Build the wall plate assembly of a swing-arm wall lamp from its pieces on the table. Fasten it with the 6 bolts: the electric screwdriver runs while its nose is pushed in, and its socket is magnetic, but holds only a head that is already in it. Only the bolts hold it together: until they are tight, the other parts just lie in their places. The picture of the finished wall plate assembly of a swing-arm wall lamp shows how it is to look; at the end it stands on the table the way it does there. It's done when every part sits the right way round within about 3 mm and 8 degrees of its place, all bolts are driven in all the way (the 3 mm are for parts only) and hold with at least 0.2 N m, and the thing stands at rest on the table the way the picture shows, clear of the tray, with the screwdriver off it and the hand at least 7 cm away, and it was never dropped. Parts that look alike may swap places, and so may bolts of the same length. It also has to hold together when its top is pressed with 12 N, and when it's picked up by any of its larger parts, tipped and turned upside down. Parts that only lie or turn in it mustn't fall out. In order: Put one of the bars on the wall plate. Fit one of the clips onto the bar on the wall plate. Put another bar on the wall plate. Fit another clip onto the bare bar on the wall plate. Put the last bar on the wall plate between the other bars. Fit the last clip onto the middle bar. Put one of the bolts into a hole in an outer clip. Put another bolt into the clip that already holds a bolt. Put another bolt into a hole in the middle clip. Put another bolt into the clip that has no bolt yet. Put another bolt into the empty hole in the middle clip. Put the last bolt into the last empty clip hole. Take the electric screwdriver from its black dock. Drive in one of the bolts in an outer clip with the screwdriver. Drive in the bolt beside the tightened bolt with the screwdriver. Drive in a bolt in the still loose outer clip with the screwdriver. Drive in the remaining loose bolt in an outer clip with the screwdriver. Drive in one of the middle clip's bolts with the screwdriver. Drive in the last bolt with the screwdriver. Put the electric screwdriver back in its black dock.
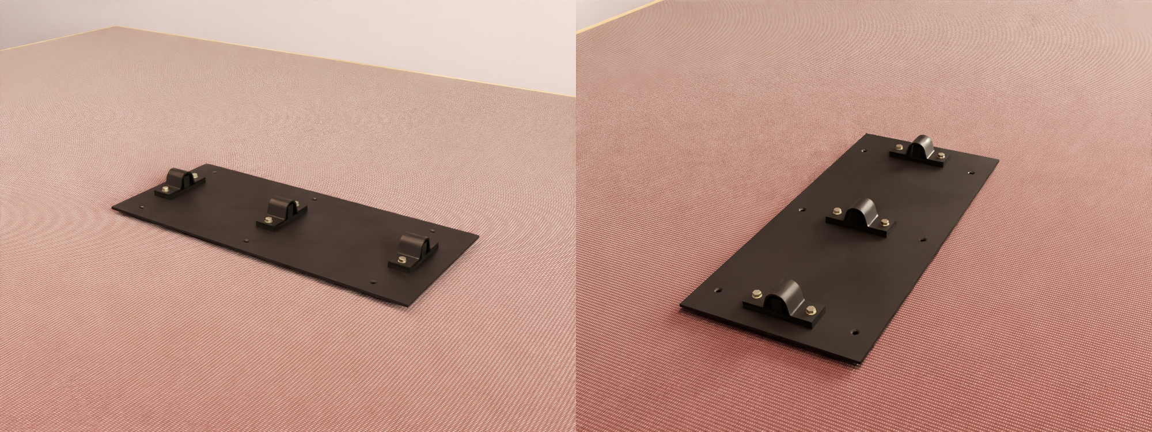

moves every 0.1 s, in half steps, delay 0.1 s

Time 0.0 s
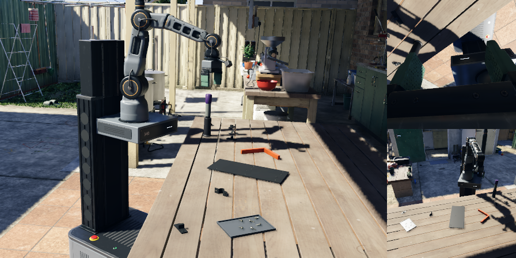C514 R526564704501600499442500418094e445494721

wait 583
R500494500
R500486500500498500500
R505478507500488500500
R512478519500474500476
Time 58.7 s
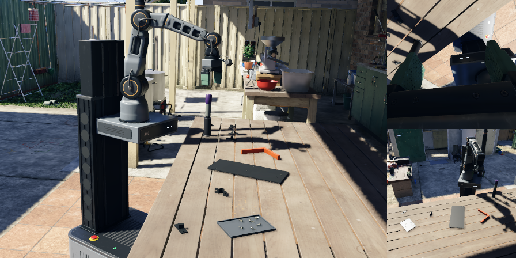C514 R526562704501600499443500418094e445494721

R526506536500456500500
R534542552500444500500
R541566561500440500500
R541572561500444500500
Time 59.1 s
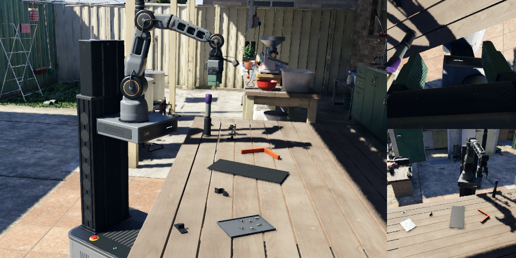C514 R532566713501600499474499403080e449494722

R538572559500448500500
R536572558501450498500
R531574558501452498500
R531578558501452498500
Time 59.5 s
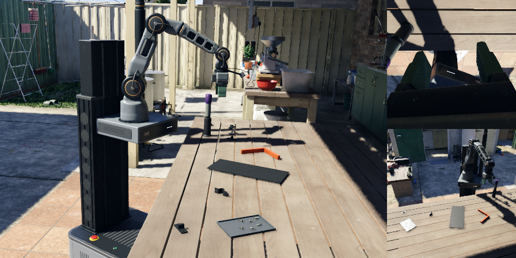C514 R540582725501600499512499401070e460497724

R532580556500452500500
R533580554500454500500
R534580550503454499500
R535582548503454499500
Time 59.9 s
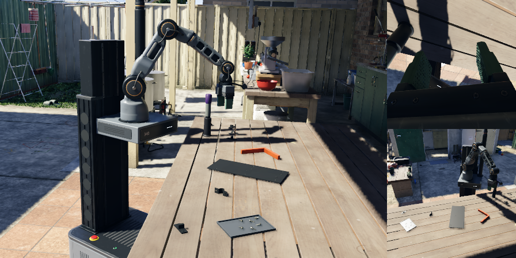C514 R546599737501600499545499411070e473503728

R534584545501454498500
R534586545501456498500
R534588545500456500500
R532592544500454500500
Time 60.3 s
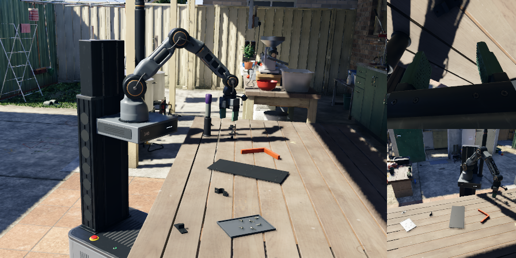C514 R553616747501600500572499431070e486513733

R524590535501460498500
R515580522501470498500
R510554510501482498500
R505528503
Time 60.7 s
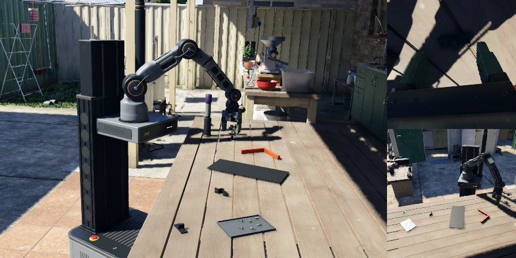C514 R558634754501600500588499452070e496526738

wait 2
R500500500
hold
R500500500
hold
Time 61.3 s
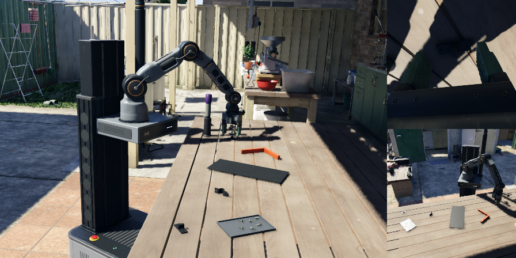C514 R558636754501600500588499453070e498528739

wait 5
R500500500500500500492
R501508498
R503520495
R504526493
R503522495
R501516498
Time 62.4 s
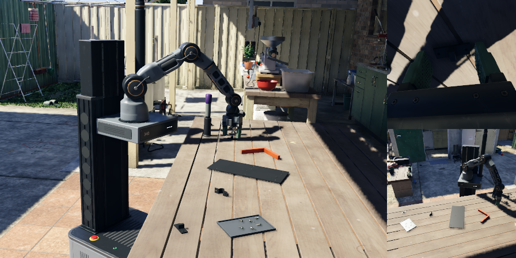C514 R559640753501600500588499453062e499530739

R501510498
R498506499
hold
R500500500
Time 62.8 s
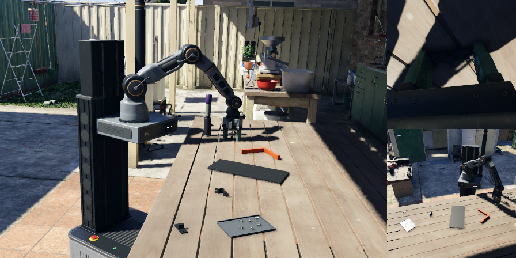C514 R559642753501600500588499453062e500532739

R500500500500500500460
R500500500500500500460
R500500500500500500460
hold
R500500500500500500460
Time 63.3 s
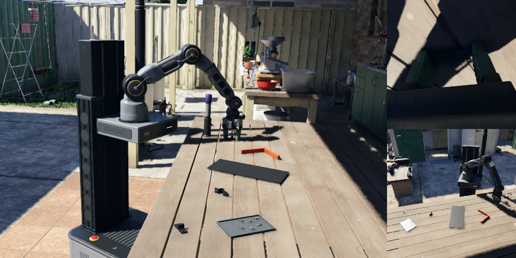C514 R559642753501600500588499453054e500532739

R500500500500500500490
R500500500500500500490
R500500500500500500490
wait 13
R500498500
R498490499
R497476494500504500500
R494452483500512500500
